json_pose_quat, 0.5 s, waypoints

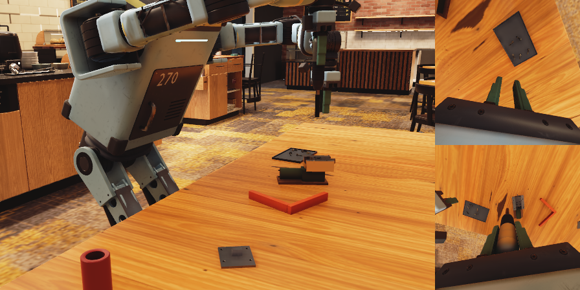R 526 50 316, 1 0 -100, 51 -86 1, 32. L 486 268 153, 0 -1 -100, -67 74 -1, 25. Base. Camera 851 -1086 369, -47 85 -24, 87 49 -1
{"right": {"position": [0.526, 0.050, 0.316], "rotation": [0.003, 0.964, 0.266, 0.004], "gripper": 0.032}, "left": {"position": [0.486, 0.268, 0.153], "rotation": [0.001, 0.360, -0.933, 0.003], "gripper": 0.025}, "base": [0.000, 0.000, 0.000]}

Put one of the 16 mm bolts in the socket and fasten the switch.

{"right": {"position": [0.525, 0.051, 0.317], "rotation": [0.000, 0.966, 0.259, 0.002], "gripper": 0.000}, "left": {"position": [0.473, 0.249, 0.128], "rotation": [0.001, 0.297, -0.955, 0.003], "gripper": 0.019}}
